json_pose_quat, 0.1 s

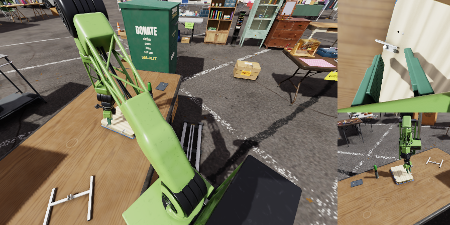R 757 17 64, 10 19 -98, 80 -60 -3, 36. Base. Camera -2 138 790, 51 -49 -71, -70 -72 0
{"arm": {"position": [0.757, 0.017, 0.064], "rotation": [0.063, -0.891, -0.442, -0.086], "gripper": 0.036}, "base": [0.000, 0.000, 0.000]}

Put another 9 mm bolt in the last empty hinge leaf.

{"arm": {"position": [0.757, 0.017, 0.066], "rotation": [0.063, -0.892, -0.440, -0.082]}}
